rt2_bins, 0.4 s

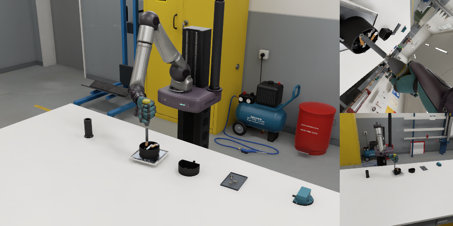R 554 144 210, 94 33 -7, -33 93 -16, 0, tips 36 63 103, 19 34 73, 5 34 74, -9 28 69, -20 28 69. Base. Camera 1723 1160 880, -74 -55 -38, -60 80 1

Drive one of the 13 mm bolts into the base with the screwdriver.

0 128 128 127 128 128 128 255 128 128 128 128 128 128 128 128 128 128 128 128 128 128 128 128 128 128
